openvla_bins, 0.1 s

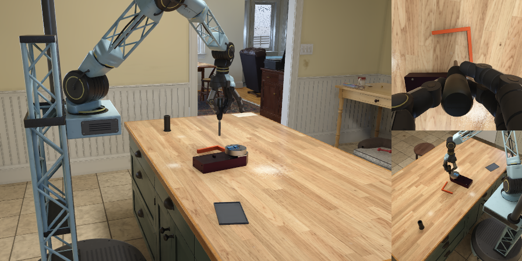R 121 -100 1741, -1 94 33, 91 -13 38, 17, tips 0 -22 175, 30 13 177, 0 18 177, -30 95 176. Camera 1362, 0 -96 -26

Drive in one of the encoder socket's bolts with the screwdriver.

138 132 114 128 134 130 4 128 128 128 128 128 128 128 128 128 128 128 128
